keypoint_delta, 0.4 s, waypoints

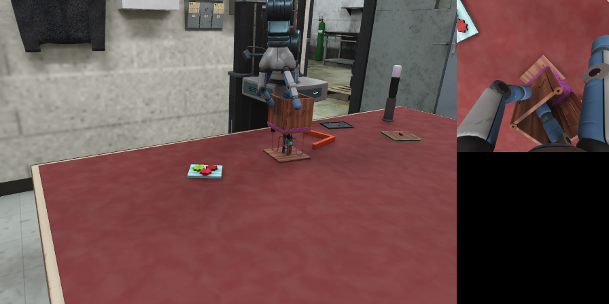R 149 230 1041, 3 100 -1, 93 -3 36, 11, tips 0 -15 157, 116 0 145, 0 15 157, -118 0 143. Base. Camera 1169, 1 36 93, 100 -2 0

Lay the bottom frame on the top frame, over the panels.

R504500501495500499504500502t500499500i508500493m500501500r495500496 B500500500
